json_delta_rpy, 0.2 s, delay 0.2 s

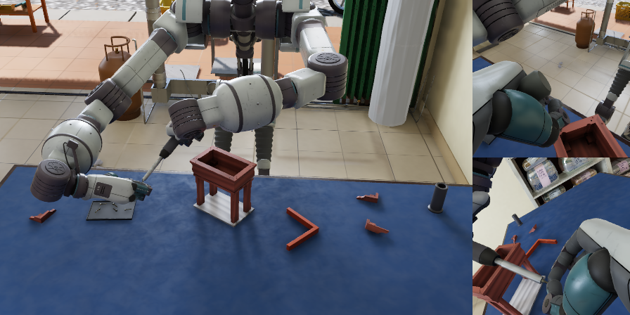R 792 -242 981, -77 36 -53, 44 90 -4, 0, tips 25 51 133, 28 67 135, 9 56 79. L 628 -112 1017, -37 31 -87, 60 80 3, 0, tips 47 -77 128, 29 -51 81, 7 -50 81. Base. Camera 1868 103 1803, -83 -6 -55, -7 100 0

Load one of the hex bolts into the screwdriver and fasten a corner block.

{"right": {"position": {"x": 0.0, "y": 0.9, "z": -1.3}}}
